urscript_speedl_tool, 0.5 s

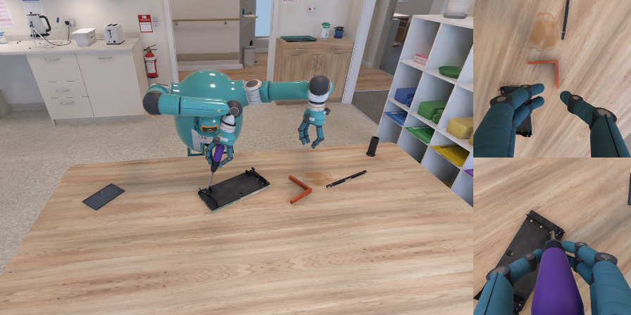R -82 657 963, -30 94 -19, -90 -21 38, 24, tips 0 -20 144, 12 22 146, -12 21 146. L 294 564 969, 0 100 0, 53 0 -85, 24, tips 0 21 145, 12 -20 147, -12 -20 147. Base. Camera 1586, 0 55 84, 100 0 0

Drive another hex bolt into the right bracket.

speedl(in_tool([0.106, 0.152, 0.018, -0.16, -0.28, 0.88]), a=5) # right
rq_move(236) # right
set_thumb([0.000, 0.000, 0.000]) # right
set_index([0.000, 0.000, 0.000]) # right
set_middle([0.000, 0.000, 0.000]) # right
speedl(in_tool([0.000, 0.000, 0.000, 0.00, 0.00, 0.00]), a=5) # left
rq_move(206) # left
set_thumb([0.000, 0.000, 0.000]) # left
set_index([0.000, 0.000, 0.000]) # left
set_middle([0.000, 0.000, 0.000]) # left
set_base([0.000, 0.000, 0.000])
